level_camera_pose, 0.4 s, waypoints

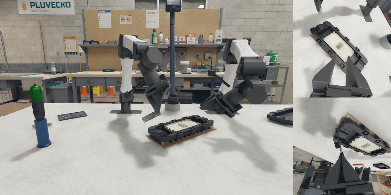R 39 188 597, 46 84 -27, 25 17 95, 1. L 236 182 645, -67 69 28, 34 -5 94, 32. Camera 312, 0 22 98, 100 0 0
R510547399546584473525517595001 L559546411433569528534495594032

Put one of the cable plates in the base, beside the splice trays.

R524549403552581472485541590000 L559546411434570527534496594035
